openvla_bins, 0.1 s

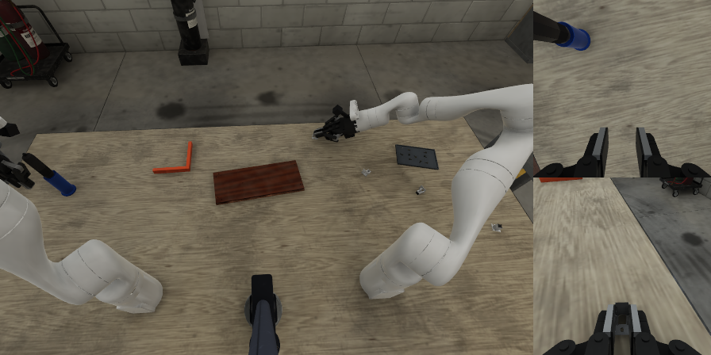R 215 -180 1051, -83 16 54, 19 -82 54, 12. L -623 8 665, 0 55 84, 99 13 -9, 26. Camera 813, 0 -55 -84

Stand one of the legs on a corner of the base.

128 129 129 128 128 128 0 128 128 128 128 128 128 75
